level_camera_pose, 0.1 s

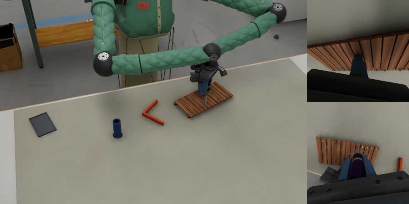R 279 1193 1412, 0 100 0, -54 0 -84, 29. L 270 1320 1504, 7 90 -42, 99 0 15, 0. Base. Camera 1357, 0 68 74, 100 -1 0
R570798603500600500446500416029 L567830626507590458599500515000 B500500500

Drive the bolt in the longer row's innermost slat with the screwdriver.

R570798603500600500446500416019 L568831626507591458599500515000
